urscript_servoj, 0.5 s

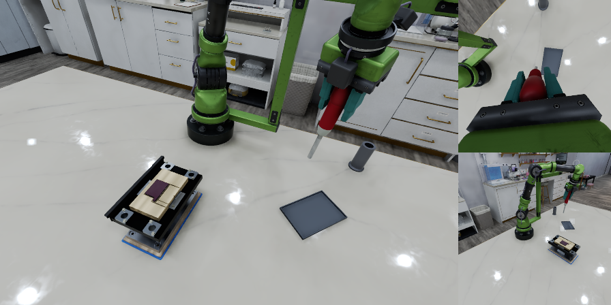R joints -35 15 25 83 -24 107 50, 173 351 292, -29 6 -96, 42 91 -7, 38. Camera 607 294 500, -70 -25 -67, -38 92 6
servoj([-0.6174, 0.2580, 0.4314, 1.4533, -0.4218, 1.8739, 0.8699])
rq_move(151)

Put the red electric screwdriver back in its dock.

servoj([-0.8467, 0.4874, 0.5316, 1.2074, -0.4736, 1.8883, 0.8987])
rq_move(254)
